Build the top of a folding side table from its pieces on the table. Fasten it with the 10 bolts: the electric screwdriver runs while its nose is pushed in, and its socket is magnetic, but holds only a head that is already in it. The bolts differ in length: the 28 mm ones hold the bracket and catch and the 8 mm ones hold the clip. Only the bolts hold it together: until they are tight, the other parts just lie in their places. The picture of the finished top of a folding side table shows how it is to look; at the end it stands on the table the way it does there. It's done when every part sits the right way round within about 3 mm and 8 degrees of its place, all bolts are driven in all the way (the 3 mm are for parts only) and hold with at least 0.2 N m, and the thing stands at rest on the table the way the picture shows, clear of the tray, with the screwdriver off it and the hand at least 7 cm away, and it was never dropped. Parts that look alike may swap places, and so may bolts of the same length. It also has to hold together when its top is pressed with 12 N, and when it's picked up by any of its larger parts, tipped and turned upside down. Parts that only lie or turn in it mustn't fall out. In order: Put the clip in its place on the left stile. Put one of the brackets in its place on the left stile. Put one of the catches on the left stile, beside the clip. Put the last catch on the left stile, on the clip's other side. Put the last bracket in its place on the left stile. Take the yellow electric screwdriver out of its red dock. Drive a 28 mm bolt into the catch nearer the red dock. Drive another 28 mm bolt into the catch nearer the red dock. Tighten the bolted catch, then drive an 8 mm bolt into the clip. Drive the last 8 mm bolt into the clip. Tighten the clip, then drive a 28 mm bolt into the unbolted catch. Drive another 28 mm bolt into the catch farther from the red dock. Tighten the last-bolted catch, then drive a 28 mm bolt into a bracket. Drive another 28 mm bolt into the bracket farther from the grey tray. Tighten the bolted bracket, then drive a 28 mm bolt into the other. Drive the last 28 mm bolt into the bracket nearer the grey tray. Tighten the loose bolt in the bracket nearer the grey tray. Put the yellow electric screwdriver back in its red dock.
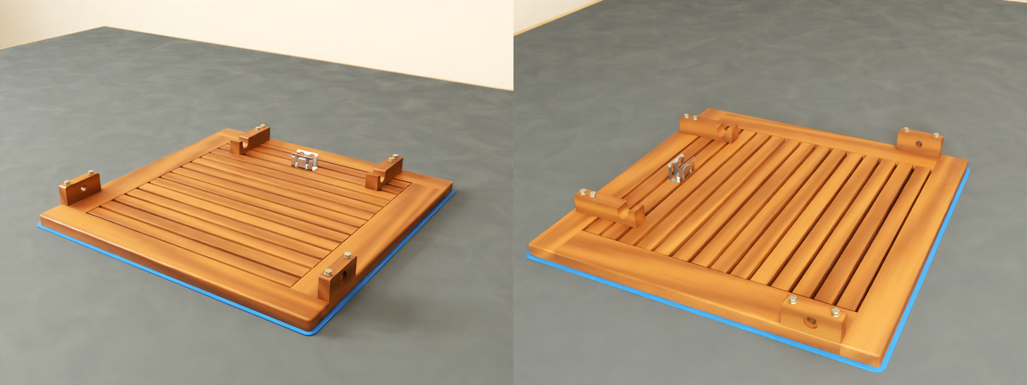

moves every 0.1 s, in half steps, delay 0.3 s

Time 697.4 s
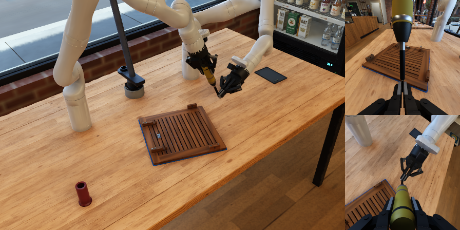C537 R529685571534590527589478459033e428584545 L545725585431549446439501579003e613648696

R498500499513534510500
R500500500511532510500
R499500502511532510500
R502500501511534510500
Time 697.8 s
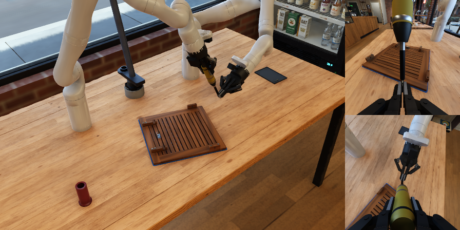C537 R529685571535590527577489437033e428583547 L545725585431549446439501579002e613648696

R502500501513534510500
R502500501513534510500
R500500500513534510500
R499500502512532508500
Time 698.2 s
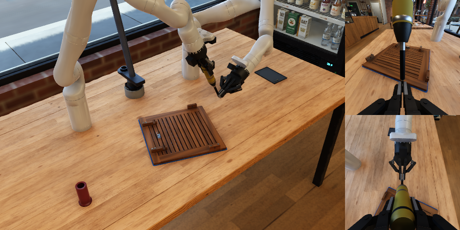C537 R529685571535590526560500420033e428583550 L546725585431549446439501579002e613648696

R499502502512530508500
R502502501510526507500
R502502501506518505500
R502502501503508504500
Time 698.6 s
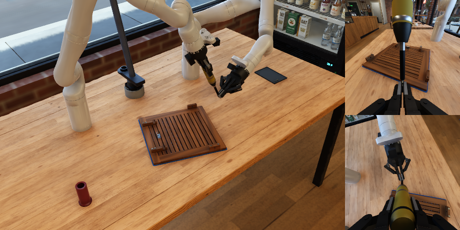C537 R528685571534590526541511409033e428582552 L546725585431549446439501579002e613648696

hold
hold
hold
hold
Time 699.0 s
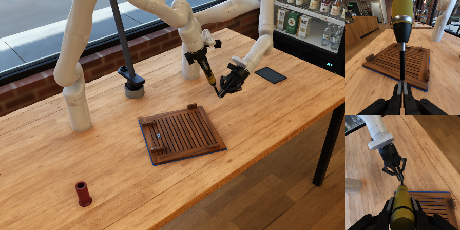C537 R528685571534590526525518405033e428582554 L546725585431549446439501579002e613648696

hold
hold
hold
hold
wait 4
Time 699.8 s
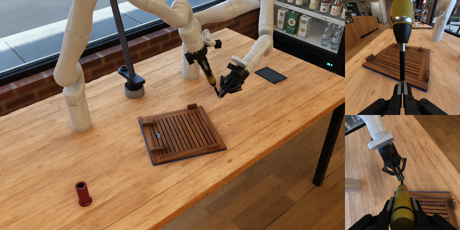C537 R528686571534590526525518405033e429583553 L546725585431549446439501579002e613648696

hold
hold
hold
hold
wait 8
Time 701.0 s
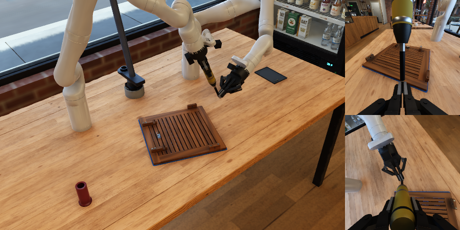C537 R528686571534590526525518405033e429583553 L546725585431549446439501579002e613648696

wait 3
R498498499
R499496497
R499498497
R501500498497494496500
R500502500494484495500
R500502500490474493500
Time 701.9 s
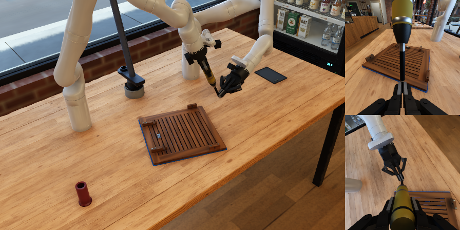C537 R528686571534590526525518405033e428582553 L545725585431549446439501579002e613648696

R500502500488470492500
R501500498487468490500
R500498500487466490500
R500498500487466490500
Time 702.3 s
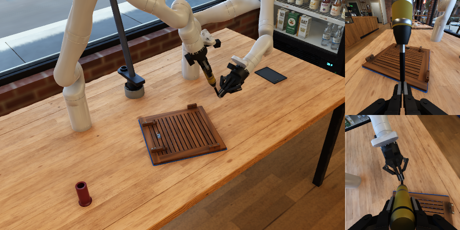C537 R529686571534590526536513408033e429583552 L545725585431549446439501579002e613648696

R500498500487466490500e500504482
R500498500487468490500
R500498500487468490500
R500498500487466490500
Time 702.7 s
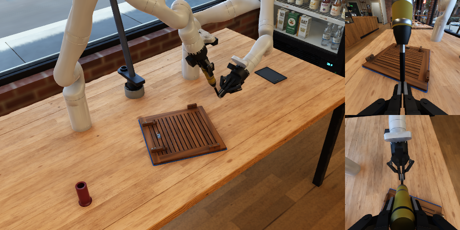C537 R529686571534590527558502418033e428583550 L545725585431549446439501579002e613648696

R500498500487466490500
R500498500487468490500
R500500500489468490500
R501500498489468490500
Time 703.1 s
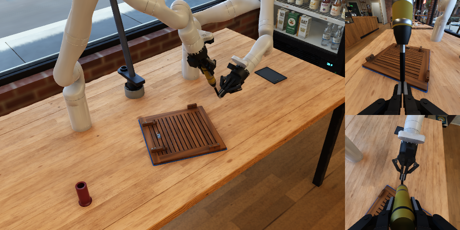C537 R529686571535590527576490435033e428584547 L545725585431549446439501579002e613648696

R500500500489468490500
R500500500490474493500
R500502500494484495500
hold
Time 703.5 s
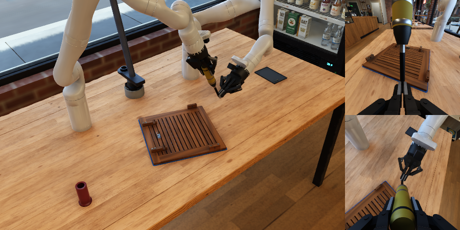C537 R529686571535590527586481453033e428584544 L546725585431549446439501579002e613648696

R500502500498498499500
hold
hold
hold
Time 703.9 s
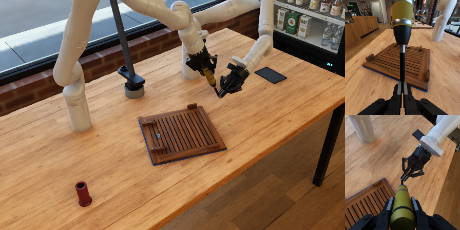C537 R529686571535590528591474469033e428585543 L546725585431549446439501579002e613648696

hold
hold
hold
hold
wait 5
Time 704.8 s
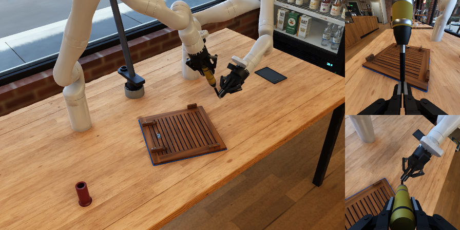C537 R529686571535590527592474470033e428585543 L546725585431549446439501579003e613648696

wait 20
L500500500500500500507
hold
hold
hold
R499498502 L503498499
R499496502 L507494503
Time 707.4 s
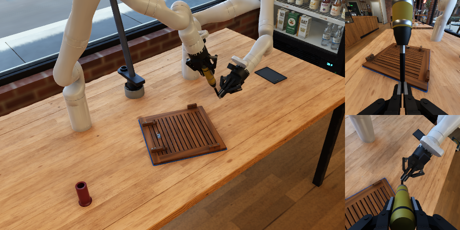C537 R529686571535590527591474469033e429585543 L545725585431549446439500579012e613648696

R497492501500500500500 L515490510
R491488505498500504500 L527486517
R486486511495500506500 L533484524502500501500
R474486523490500513500 L539482530508496502500
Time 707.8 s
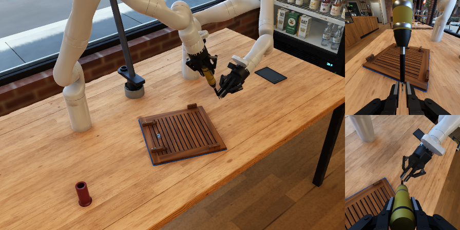C537 R529686571534590527592474470033e429585543 L546724585431549446439501579013e613648697

R463486531485500517500 L537484529514492504500
R453490542481500522500 L536492526522488506500
R452494546480500524500 L531504524527484508500
R450504549479500525500 L530508521531482508500
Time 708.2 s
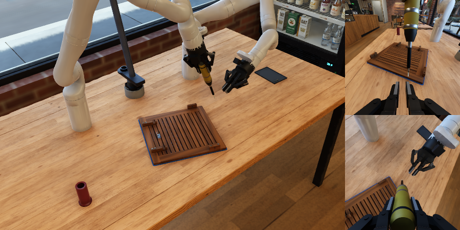C537 R525684574528593522593479471033e428584547 L554720591432550447437497577013e610644702

R455510547480500524500 L527508522531480508500
R461522541483500521500 L527508522531480508500
R471524528489500515500 L529508523531480508500
R482530514493500510500 L528506520530480507500
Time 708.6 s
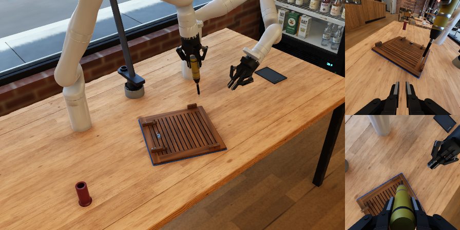C537 R515684584511599508596491473033e431583558 L560721596435557449429479567013e605633703

R494524508 L528506520528478507500
R498518504 L529508523530478507500
R497510501e508504493 L530506525530476507500
L531506524529476505500
